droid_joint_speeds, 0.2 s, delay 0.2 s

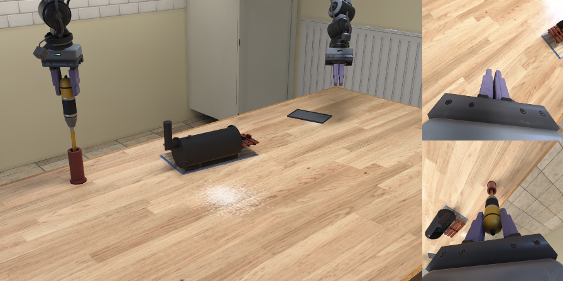R joints 75 97 -116 85 -55 9 -57, 198 -664 273, -8 8 -99, -70 -71 0, 35. L joints 32 62 -85 97 -8 -6 -130, 409 250 173, 42 -48 -77, -76 -65 -1, 8. Torso joints 665. Base. Camera 1435 -1183 647, -71 59 -38, 64 77 -1

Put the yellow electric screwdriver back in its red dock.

[-0.22, -0.28, -0.23, -0.23, 0.45, 0.15, 0.15, 1.00, 0.00, 0.00, 0.00, 0.00, 0.00, 0.00, 0.00, 0.91, 0.000, 0.000, 0.000, 0.00]
